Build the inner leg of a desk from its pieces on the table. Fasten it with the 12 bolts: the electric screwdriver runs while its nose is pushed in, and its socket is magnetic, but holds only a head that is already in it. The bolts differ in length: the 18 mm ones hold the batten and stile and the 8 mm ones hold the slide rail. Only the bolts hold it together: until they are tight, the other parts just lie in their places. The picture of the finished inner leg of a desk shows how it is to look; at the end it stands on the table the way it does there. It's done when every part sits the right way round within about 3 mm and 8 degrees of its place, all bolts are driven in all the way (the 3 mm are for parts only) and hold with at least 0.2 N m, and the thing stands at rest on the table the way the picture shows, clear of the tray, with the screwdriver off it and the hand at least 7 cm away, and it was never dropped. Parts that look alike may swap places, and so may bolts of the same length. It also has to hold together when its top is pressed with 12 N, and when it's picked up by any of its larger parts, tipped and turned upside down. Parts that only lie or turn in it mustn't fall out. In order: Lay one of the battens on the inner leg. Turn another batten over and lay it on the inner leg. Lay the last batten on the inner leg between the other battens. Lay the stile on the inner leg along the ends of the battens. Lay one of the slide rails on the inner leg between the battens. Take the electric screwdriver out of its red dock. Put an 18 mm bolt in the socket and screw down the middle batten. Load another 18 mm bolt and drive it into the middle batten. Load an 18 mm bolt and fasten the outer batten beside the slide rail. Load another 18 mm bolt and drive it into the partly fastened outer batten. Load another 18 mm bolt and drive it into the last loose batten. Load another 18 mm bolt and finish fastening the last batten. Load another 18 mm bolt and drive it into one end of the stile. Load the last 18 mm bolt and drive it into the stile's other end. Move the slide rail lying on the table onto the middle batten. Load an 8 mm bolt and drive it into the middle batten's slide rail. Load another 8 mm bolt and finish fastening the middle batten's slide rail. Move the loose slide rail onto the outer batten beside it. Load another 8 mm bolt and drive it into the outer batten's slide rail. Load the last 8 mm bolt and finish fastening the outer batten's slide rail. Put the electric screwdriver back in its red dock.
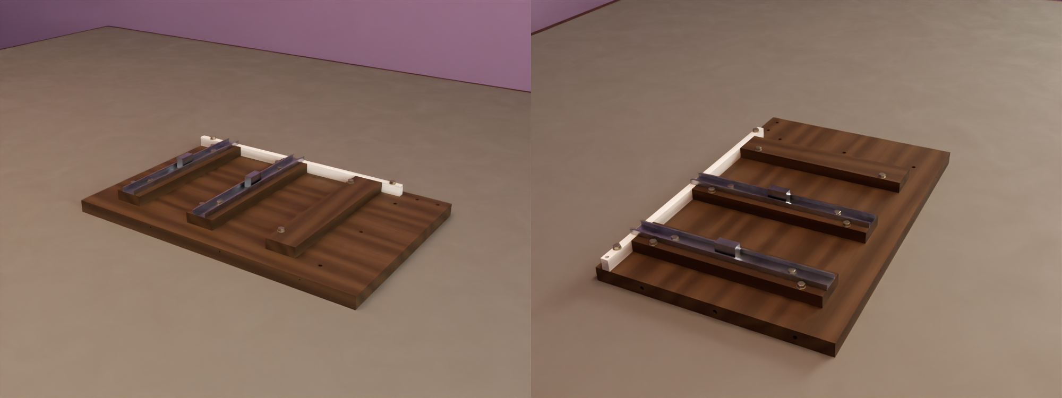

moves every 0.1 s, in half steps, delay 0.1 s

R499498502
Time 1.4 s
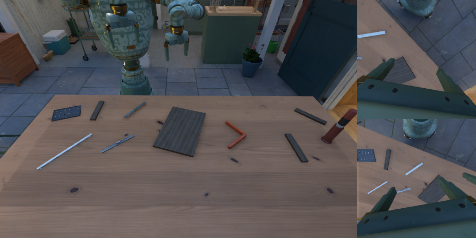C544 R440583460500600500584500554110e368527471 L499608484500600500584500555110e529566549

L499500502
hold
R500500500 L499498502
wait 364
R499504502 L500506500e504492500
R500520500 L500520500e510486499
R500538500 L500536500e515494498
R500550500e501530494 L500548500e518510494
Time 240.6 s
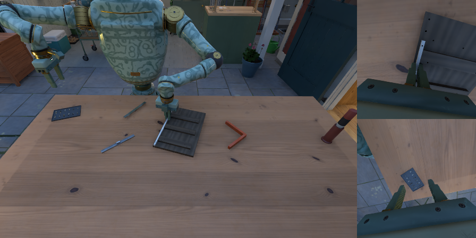C544 R359616430500600500499500400059e306555478 L488671427500600500596500471005e548603466

hold
hold
L500502500
L500502500500500500515
L500502500500500500513
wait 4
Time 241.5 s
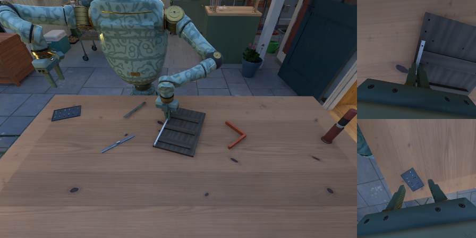C544 R359616430500600500499500400059e306555478 L488671427500600500596500471018e547603466

L500498500
L501490503
L501482503500500500520
L500470500
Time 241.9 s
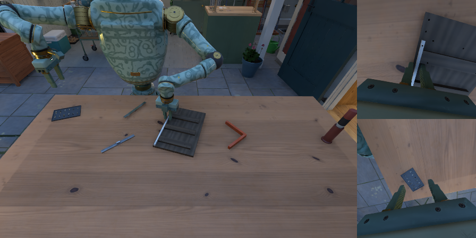C544 R359616430500600500499500400059e306555478 L488670427500600500596500471024e548602466

L500460500500500500524
L500458500
L500462500
L501476498
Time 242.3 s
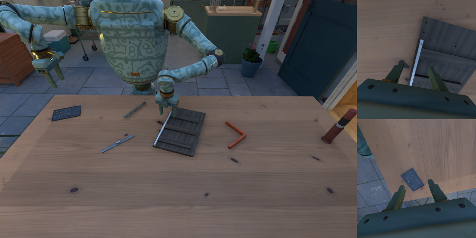C544 R359616430500600500499500400059e306555478 L488662427500600500596500471062e549598464

L500492500
hold
hold
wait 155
R508502502500498500500 L504494500
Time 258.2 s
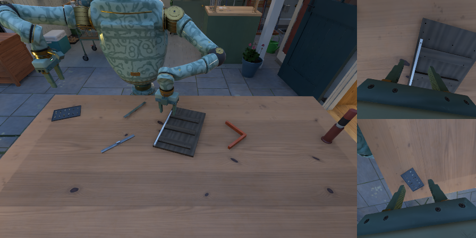C544 R359616430500600500499500400059e306555478 L488660427500600500596500471062e549598464

R522508506502494501500 L511482502
R542518512503486499500e517494473 L524466503
R562528514502480497500 L538450502
R576534518503474495500 L547438503500500500503
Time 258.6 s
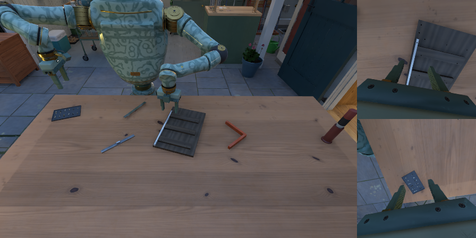C544 R368620432501600502509502400059e310555473 L493653427500600500596500471062e553593466

R585536519503472495500 L553432502
R587536518503470495500 L556426501500500500496
R586538520503470495500 L557426502
R585538522503472495500 L555426506
